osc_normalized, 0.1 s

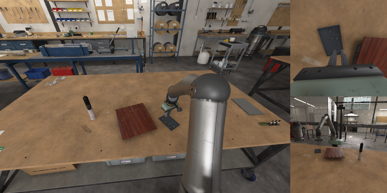R 577 -77 857, 9 4 -100, -42 91 0, 13. Base. Camera 19 142 1455, 80 -7 -60, -9 -100 0

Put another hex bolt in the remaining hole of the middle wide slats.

[-0.053, -0.077, -0.042, -0.036, 0.111, -0.075, 0.76, 0.000, 0.000, 0.000]
